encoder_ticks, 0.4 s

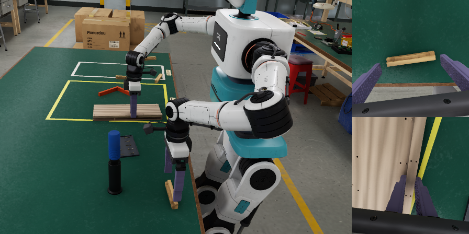R joints 80 47 -105 102 -102 70 -127, 440 -224 30, 1 0 -100, -9 100 0, 19. L joints 88 74 -116 131 -110 70 67, 306 299 57, 0 -1 -100, 12 -99 1, 128. Torso joints 372. Base. Camera 421 1132 724, -11 -88 -46, -99 9 7
2960,2578,858,3207,887,2849,603,19,3047,2894,734,3540,802,2840,2814,128,372,0,0,2048

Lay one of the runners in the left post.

2957,2559,847,3288,852,2854,589,0,3047,2894,733,3540,801,2840,2814,128,372,0,0,2048
